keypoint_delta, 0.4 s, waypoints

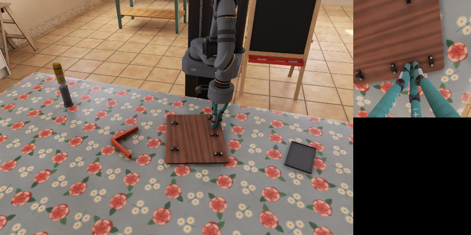R 158 739 927, -7 100 -1, -51 -3 86, 11. Base. Camera 766, -1 60 80, 100 1 0

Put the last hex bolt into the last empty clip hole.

R500497500498499504502499496 B500500500
